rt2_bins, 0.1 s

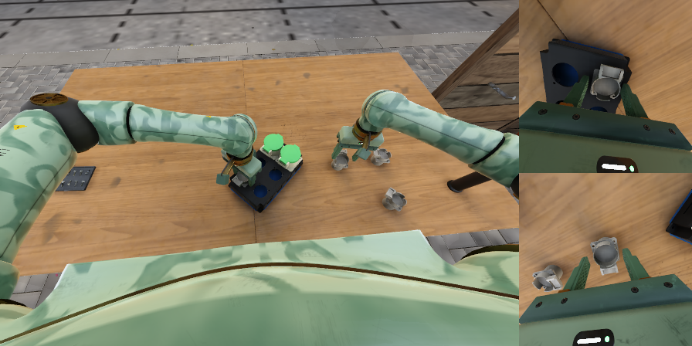R 433 -329 66, 0 0 -100, 21 98 0, 60. L 389 23 62, -1 1 -100, 72 70 0, 59. Base. Camera 137 -6 572, 45 -4 -89, -9 -100 0

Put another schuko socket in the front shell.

0 129 128 126 128 128 128 117 128 128 130 128 128 128 119 128 128 128
